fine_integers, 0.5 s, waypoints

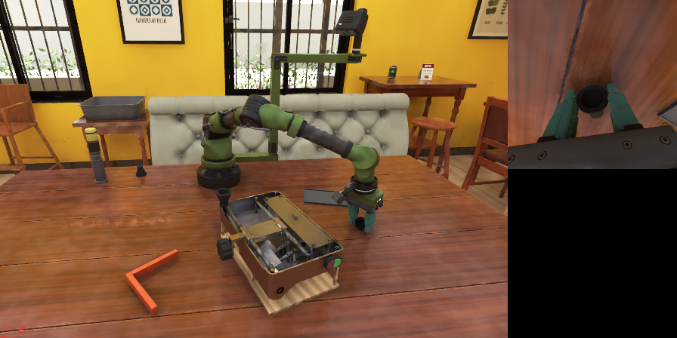R 379 406 26, -9 15 -98, -87 -50 0, 41. Camera 1075 -5 535, -90 12 -42, 13 99 1
37881,40596,2604,-26349,15225,2362,4110

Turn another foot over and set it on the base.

38160,40364,4118,-26456,15275,2060,3283
